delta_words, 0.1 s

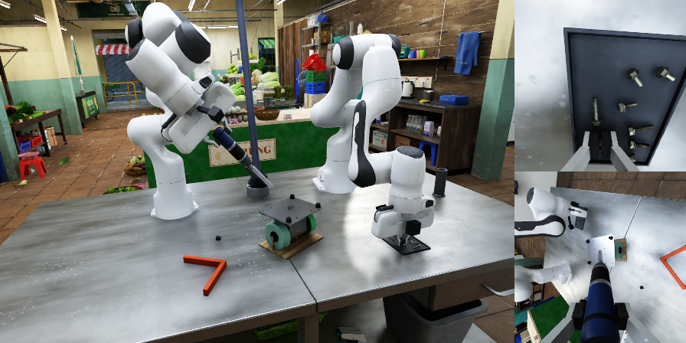R -102 168 831, 62 77 16, -63 61 -48, 31. L 412 524 873, 0 100 0, 94 0 33, 3. Camera 541, -1 31 95, 100 5 0

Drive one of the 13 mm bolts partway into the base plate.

R up 1 tipaway 0 close 31 L right 0 close 3
